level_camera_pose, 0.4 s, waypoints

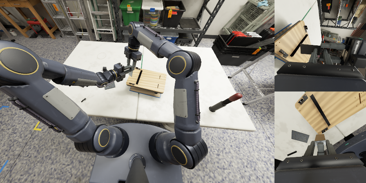R -45 450 478, -18 97 -18, 69 0 -72, 38. L -50 460 471, 70 26 67, 19 -97 18, 21. Base. Camera 694, 0 85 52, 100 0 0
R489613369482597482569500428038 L487615368570526567519403518021 B500500500

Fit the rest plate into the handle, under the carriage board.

R493613370484597482579502439000 L476611356570526567519403518021
